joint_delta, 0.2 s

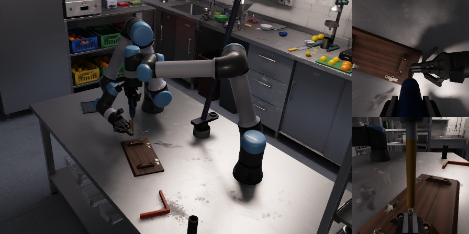R joints -17 18 136 94 30 26, 395 -164 827, -17 95 -25, 99 17 0, 2. L joints 47 20 78 99 89 49, 393 -139 1027, -1 -1 -100, 3 -100 1, 32. Camera 1267 1269 1892, -56 -67 -50, -79 62 5

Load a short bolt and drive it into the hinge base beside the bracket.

R500500500499500499498 L500500503503500500490
